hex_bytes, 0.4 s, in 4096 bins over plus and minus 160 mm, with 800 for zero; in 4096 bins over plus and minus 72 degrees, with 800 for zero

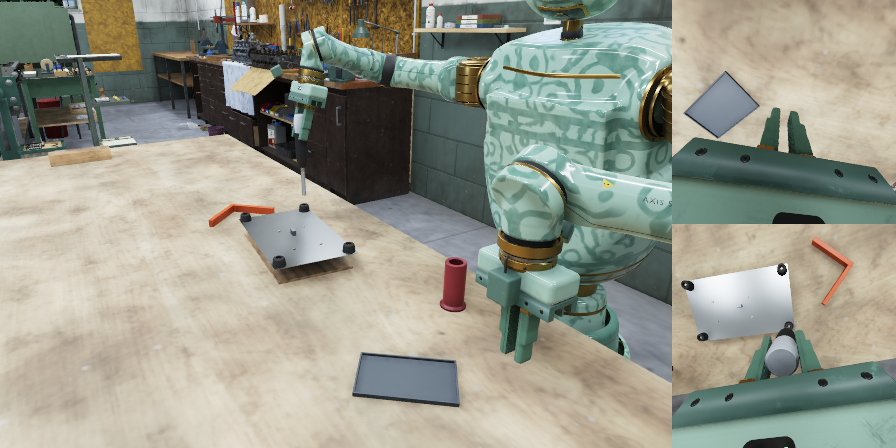R -93 249 1220, -23 96 -13, -48 0 88, 31. L 217 379 521, 1 100 0, 48 -1 -88, 12. Base. Camera 1251, -1 37 93, 100 2 0

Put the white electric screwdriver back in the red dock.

7B7543799800800800FEE800800800800800800E33800800800
